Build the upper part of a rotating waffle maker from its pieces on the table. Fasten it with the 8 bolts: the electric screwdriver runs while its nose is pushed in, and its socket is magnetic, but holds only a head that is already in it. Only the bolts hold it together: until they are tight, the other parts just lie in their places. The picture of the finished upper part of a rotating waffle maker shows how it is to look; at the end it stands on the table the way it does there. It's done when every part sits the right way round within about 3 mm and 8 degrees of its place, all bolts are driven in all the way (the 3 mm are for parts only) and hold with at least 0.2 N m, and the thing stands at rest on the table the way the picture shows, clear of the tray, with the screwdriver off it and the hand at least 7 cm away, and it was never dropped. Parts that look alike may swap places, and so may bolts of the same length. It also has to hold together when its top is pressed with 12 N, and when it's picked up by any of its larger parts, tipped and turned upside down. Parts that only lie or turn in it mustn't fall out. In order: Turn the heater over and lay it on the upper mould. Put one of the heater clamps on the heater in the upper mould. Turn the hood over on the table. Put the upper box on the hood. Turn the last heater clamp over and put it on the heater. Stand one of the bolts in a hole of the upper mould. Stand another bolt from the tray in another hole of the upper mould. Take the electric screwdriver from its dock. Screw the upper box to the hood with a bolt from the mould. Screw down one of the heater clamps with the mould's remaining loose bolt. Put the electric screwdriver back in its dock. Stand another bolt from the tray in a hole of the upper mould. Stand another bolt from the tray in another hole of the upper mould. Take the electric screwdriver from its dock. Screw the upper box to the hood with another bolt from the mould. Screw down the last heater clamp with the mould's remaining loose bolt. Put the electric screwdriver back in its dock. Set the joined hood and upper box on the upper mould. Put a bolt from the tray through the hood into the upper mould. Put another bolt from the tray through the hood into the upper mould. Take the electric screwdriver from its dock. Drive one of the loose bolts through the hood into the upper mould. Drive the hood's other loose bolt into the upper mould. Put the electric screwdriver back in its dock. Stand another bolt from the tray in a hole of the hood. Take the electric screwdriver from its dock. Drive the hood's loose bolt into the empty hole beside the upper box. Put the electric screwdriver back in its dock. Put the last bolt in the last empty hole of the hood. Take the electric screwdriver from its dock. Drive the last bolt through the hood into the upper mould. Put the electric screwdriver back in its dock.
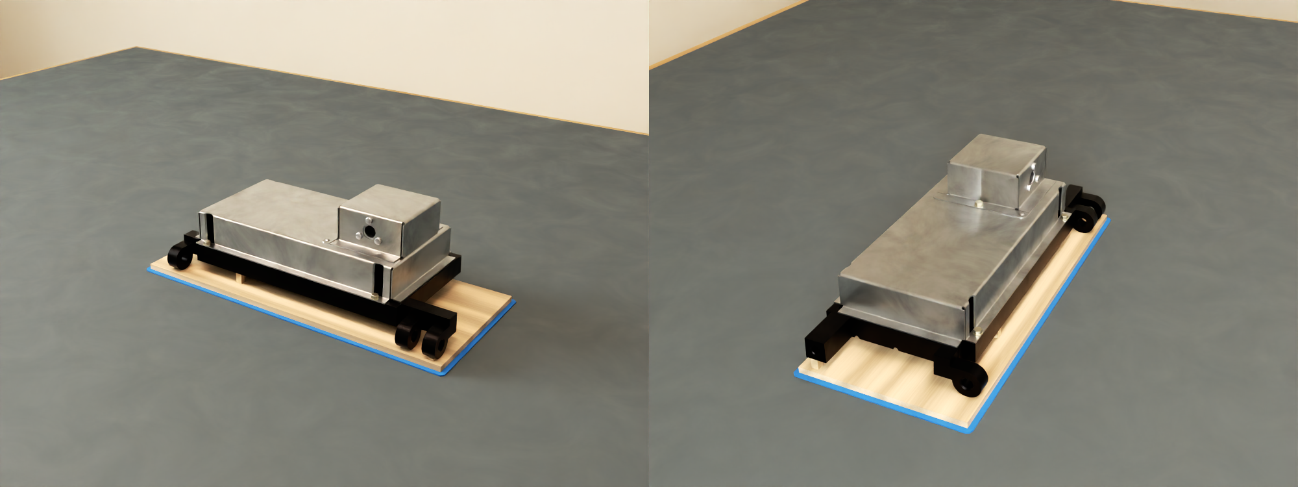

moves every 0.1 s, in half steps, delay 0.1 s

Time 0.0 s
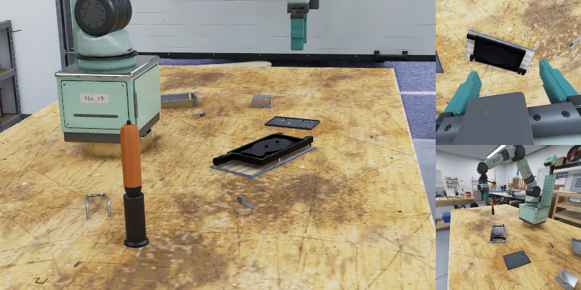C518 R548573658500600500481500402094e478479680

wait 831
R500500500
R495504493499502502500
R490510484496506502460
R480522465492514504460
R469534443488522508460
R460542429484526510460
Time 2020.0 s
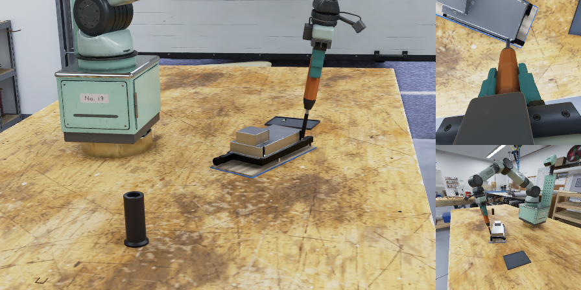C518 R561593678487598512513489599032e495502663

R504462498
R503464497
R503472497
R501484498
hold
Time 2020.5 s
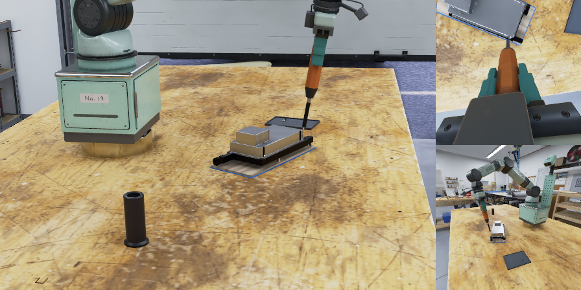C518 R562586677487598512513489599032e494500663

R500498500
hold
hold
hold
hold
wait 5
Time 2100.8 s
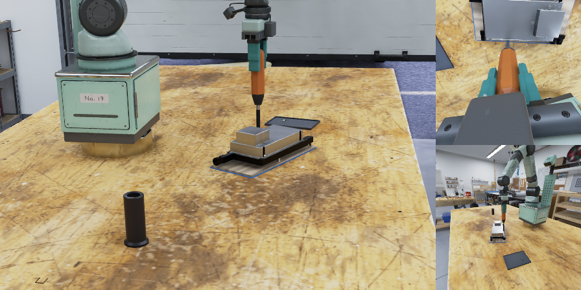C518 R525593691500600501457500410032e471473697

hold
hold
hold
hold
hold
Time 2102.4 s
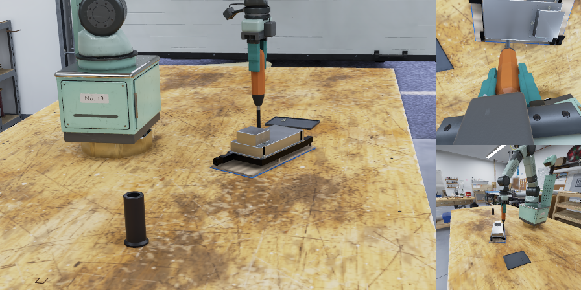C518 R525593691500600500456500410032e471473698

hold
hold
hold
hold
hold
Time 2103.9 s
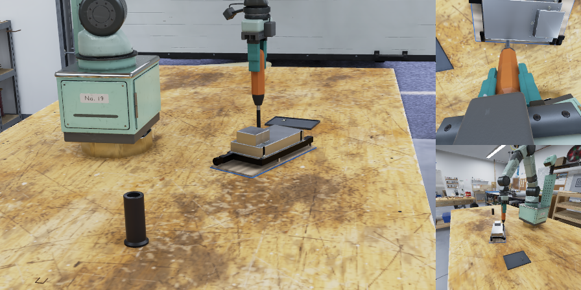C518 R525593691500600500456500410032e471473698

hold
hold
hold
hold
hold
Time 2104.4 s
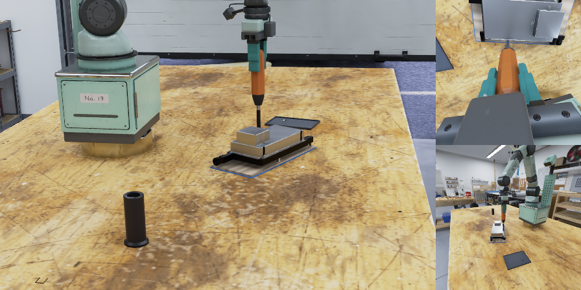C518 R525593691500600500456500410032e471473698

hold
hold
hold
hold
hold
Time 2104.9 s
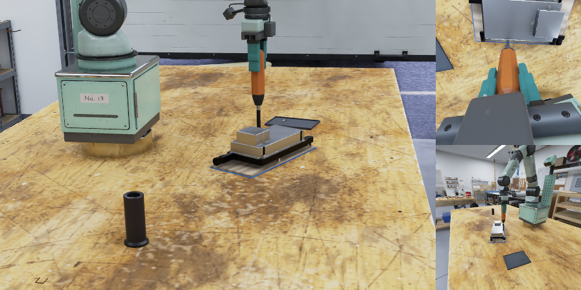C518 R525593691500600500456500410032e471473698

hold
hold
hold
hold
hold
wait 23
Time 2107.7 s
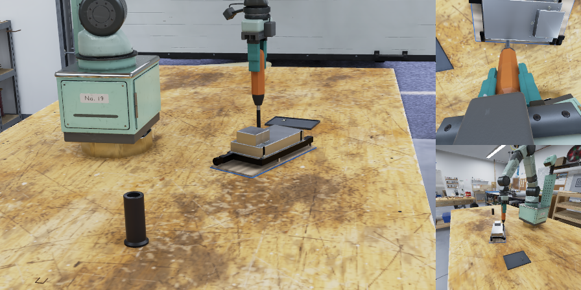C518 R525593691500600500456500410032e471473698

hold
hold
hold
hold
hold
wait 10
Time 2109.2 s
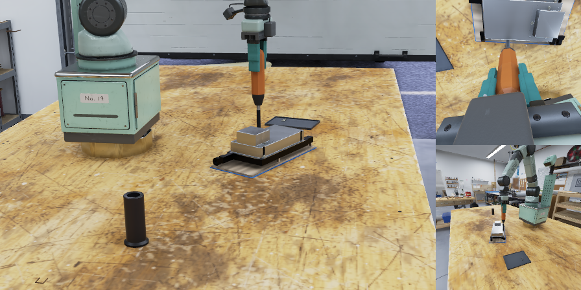C518 R525593691500600500456500410032e471473698

hold
hold
hold
hold
hold
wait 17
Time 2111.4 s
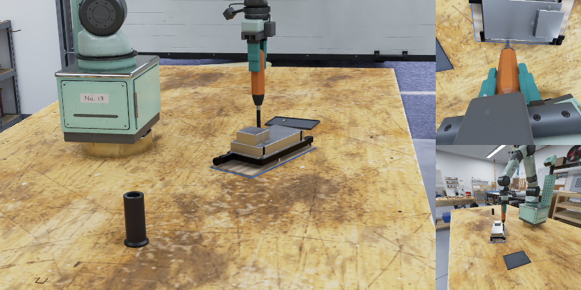C518 R525593691500600500456500410032e471473698

hold
hold
hold
hold
hold
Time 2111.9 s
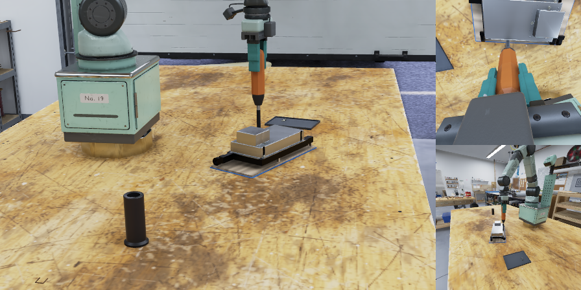C518 R525593691500600500456500410032e471473698

hold
hold
hold
hold
hold
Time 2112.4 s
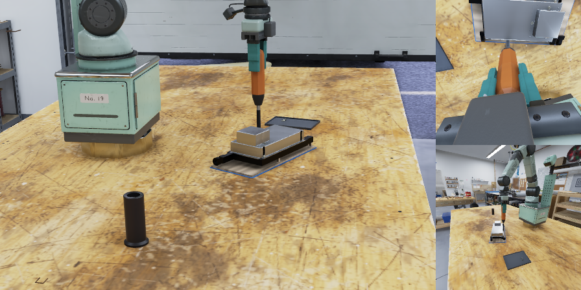C518 R525593691500600500456500410032e471473698

hold
hold
hold
hold
hold
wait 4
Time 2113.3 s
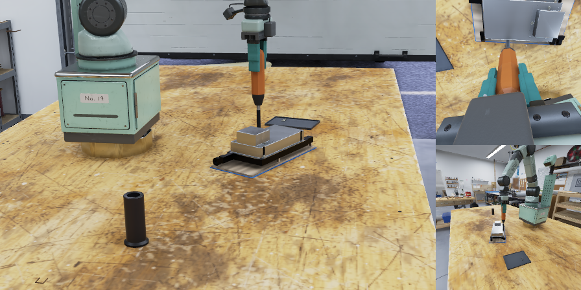C518 R525593691500600500456500410032e471473698

hold
hold
hold
hold
hold
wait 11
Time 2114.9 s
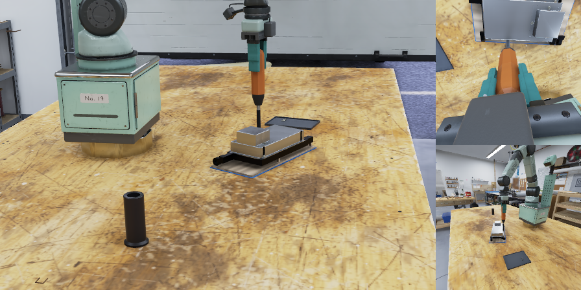C518 R525593691500600500456500410032e471473698

R502496501
R503496503
hold
hold
hold
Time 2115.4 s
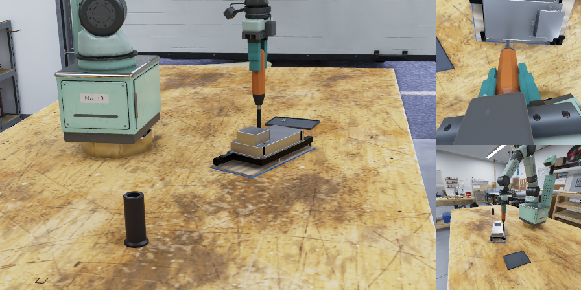C518 R526593691500600500456500410032e471473698

hold
hold
hold
hold
hold
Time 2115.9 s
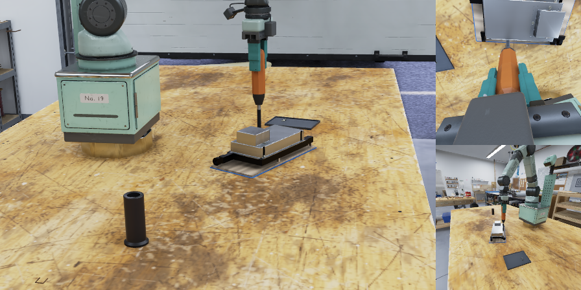C518 R526593691500600500456500410032e471473698

hold
hold
hold
hold
hold
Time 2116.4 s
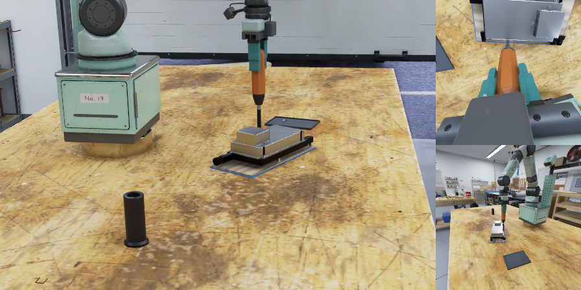C518 R526593691500600500456500410032e471473698

hold
hold
hold
hold
hold
hold
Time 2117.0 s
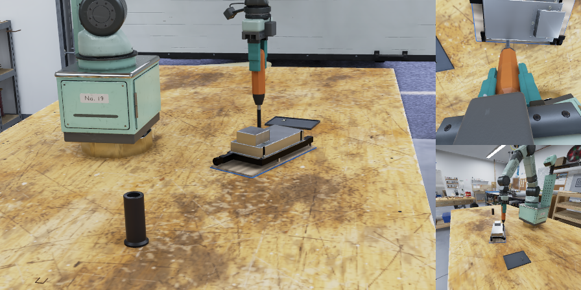C518 R526593691500600500456500410032e471473698

hold
hold
hold
hold
hold
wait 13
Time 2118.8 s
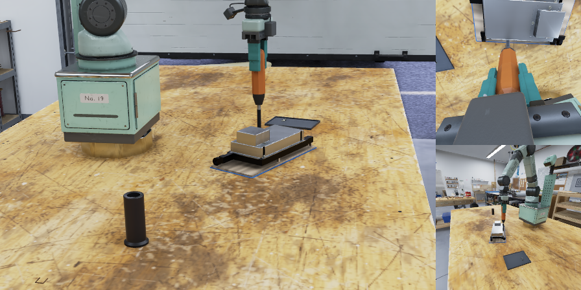C518 R526593691500600500456500410032e471473698

hold
hold
hold
hold
hold
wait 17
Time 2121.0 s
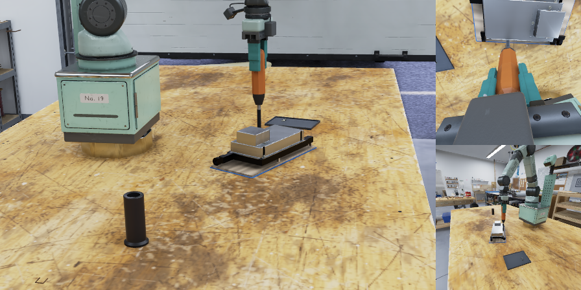C518 R526593691500600500456500410032e471473698

hold
hold
hold
hold
hold
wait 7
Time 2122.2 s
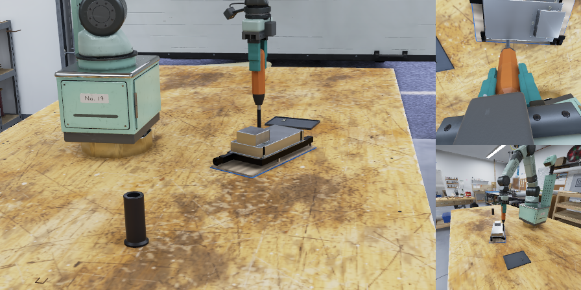C518 R526593691500600500456500410032e471473698

hold
hold
hold
hold
hold
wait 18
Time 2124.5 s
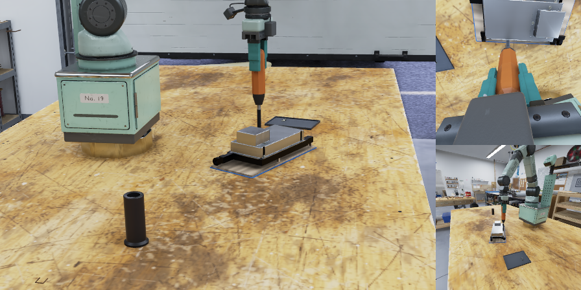C518 R526593691500600500456500410032e471473698

hold
hold
hold
hold
hold
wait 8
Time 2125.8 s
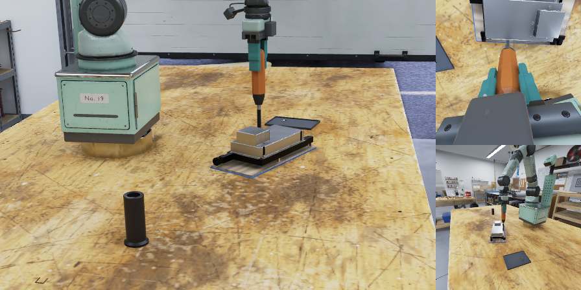C518 R526593691500600500456500410032e471473698

hold
hold
hold
hold
hold
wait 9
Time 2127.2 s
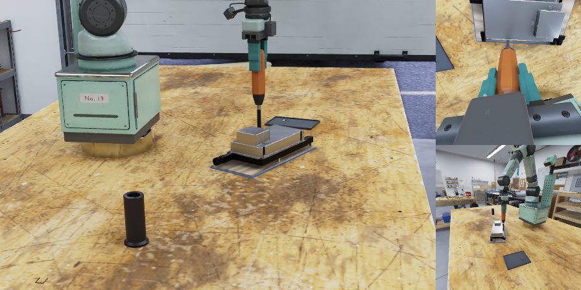C518 R526593691500600500456500410032e471473698

hold
hold
hold
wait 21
R502498501
R503498503
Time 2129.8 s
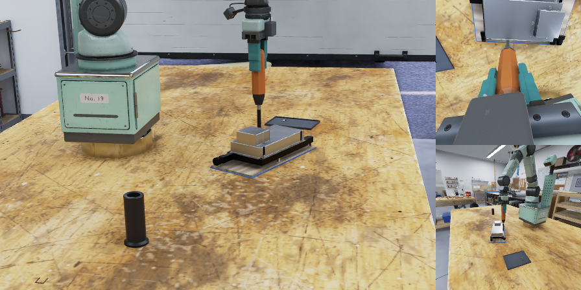C518 R526593691500600500456500410032e471473698

hold
hold
hold
hold
hold
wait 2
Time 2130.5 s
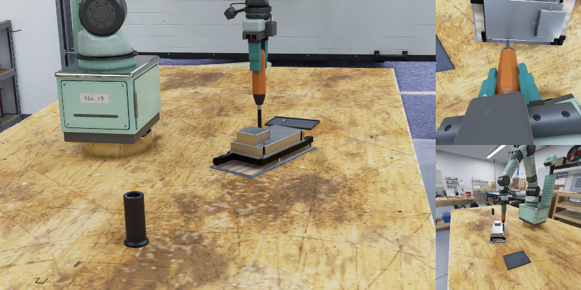C518 R526593691500600500456500410032e471473698

hold
hold
hold
hold
hold
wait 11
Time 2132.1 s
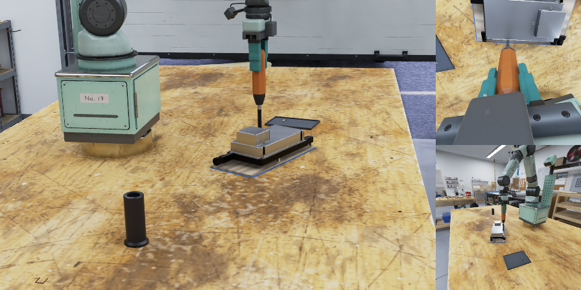C518 R526593691500600500456500410032e471473698

hold
hold
hold
hold
hold
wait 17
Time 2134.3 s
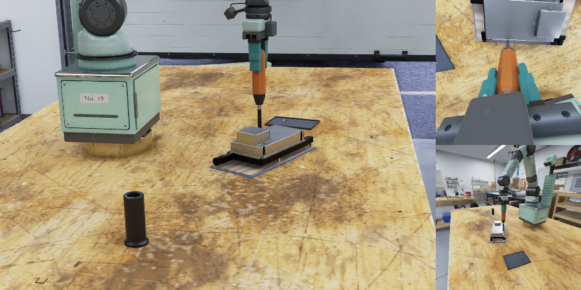C518 R526593691500600500456500410032e471473698

hold
hold
hold
hold
hold
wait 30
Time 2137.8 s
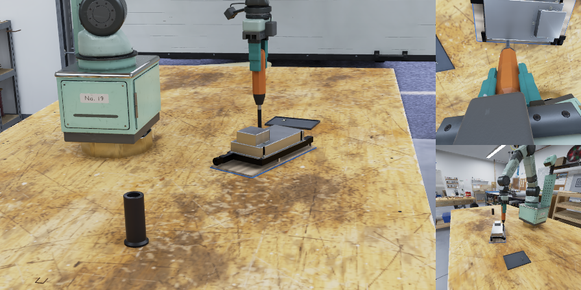C518 R526593691500600500456500410032e471473698

hold
hold
hold
hold
hold
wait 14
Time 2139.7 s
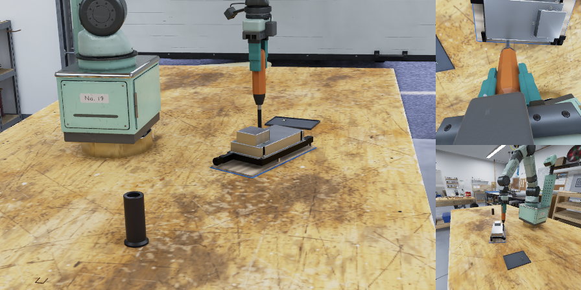C518 R526593691500600500456500410032e471473698

hold
hold
hold
hold
hold
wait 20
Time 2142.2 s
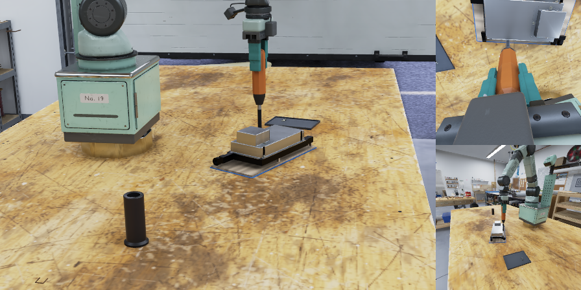C518 R526593691500600500456500410032e471473698

hold
hold
hold
hold
hold
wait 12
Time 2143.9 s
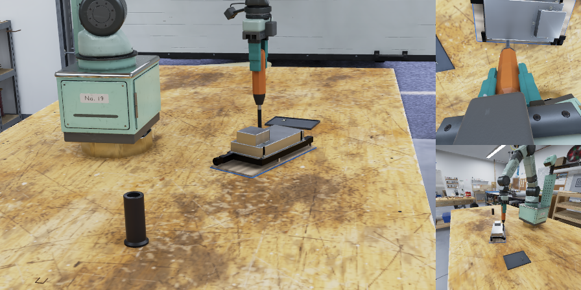C518 R526593691500600500456500410032e471473698

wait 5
R497498500
R496498502
R496496505
R496496505
hold
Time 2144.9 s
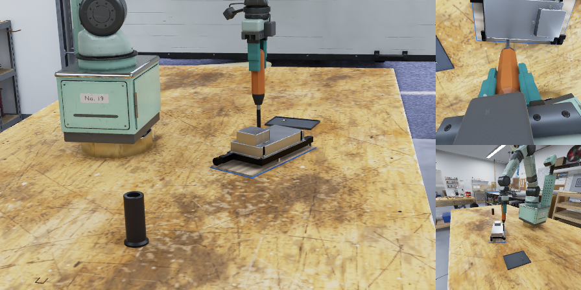C518 R525592692501600500456500410032e471473698

hold
hold
hold
hold
hold
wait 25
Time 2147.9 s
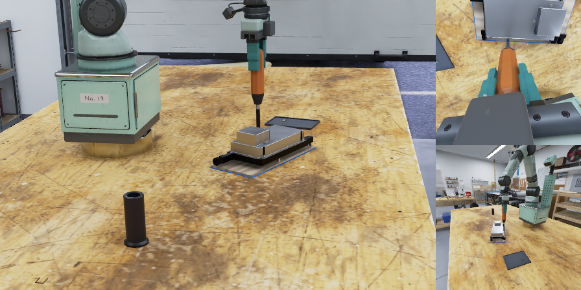C518 R525592692501600500456500410032e471473698

hold
hold
hold
hold
hold
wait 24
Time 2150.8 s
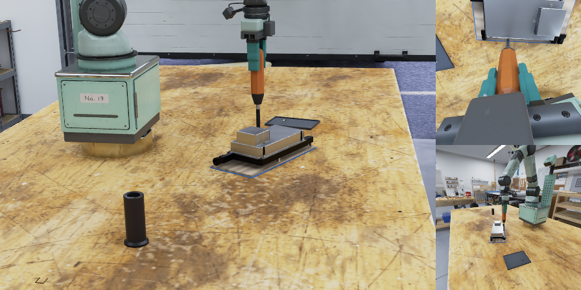C518 R525592692501600500456500410032e471473698

hold
hold
hold
hold
hold
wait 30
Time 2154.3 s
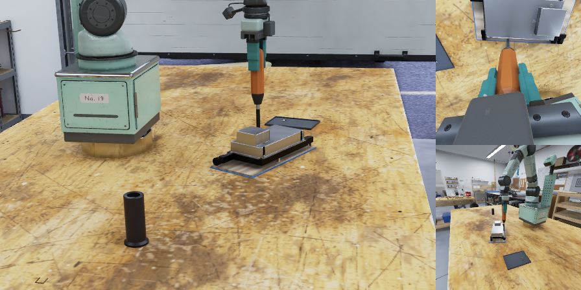C518 R525592692501600500456500410032e471473698

hold
hold
hold
hold
hold
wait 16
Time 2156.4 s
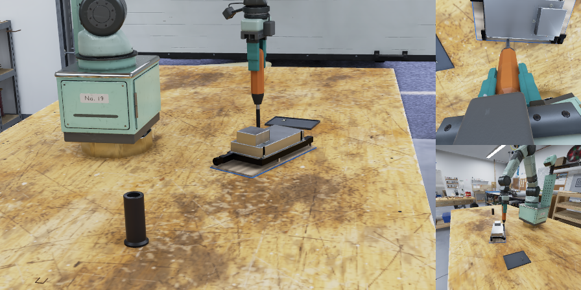C518 R525592692501600500456500410032e471473698

hold
hold
hold
hold
hold
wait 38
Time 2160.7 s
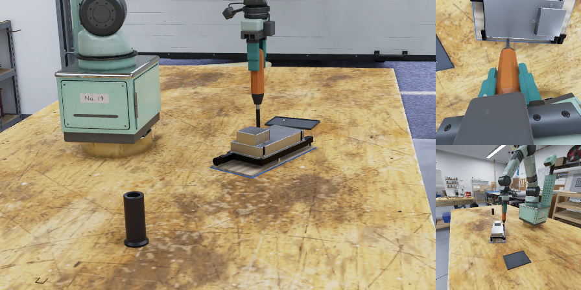C518 R525592692501600500456500410032e471473698

hold
hold
hold
hold
hold
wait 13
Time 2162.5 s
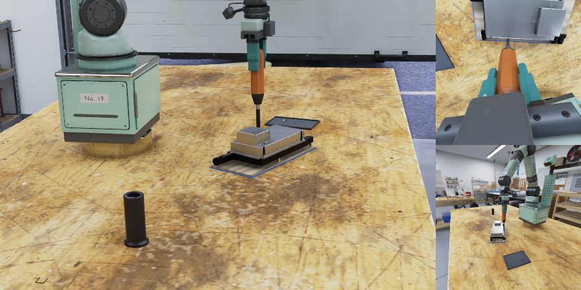C518 R525592692501600500456500410032e471473698

hold
hold
hold
hold
hold
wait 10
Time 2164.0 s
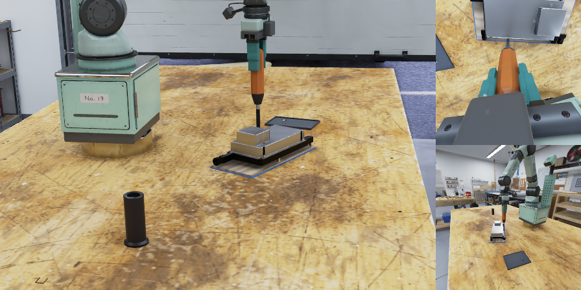C518 R525592692501600500456500410032e471473698

hold
hold
hold
hold
hold
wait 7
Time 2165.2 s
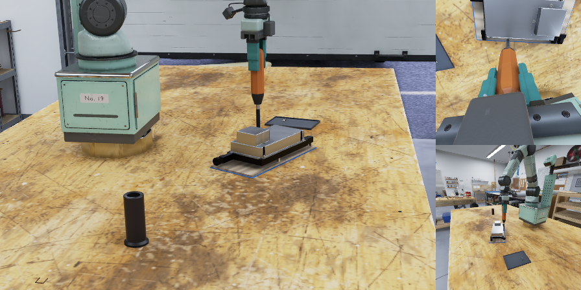C518 R525592692501600500456500410032e471473698

hold
hold
R497492500
R496482502
R497470503
R496458505
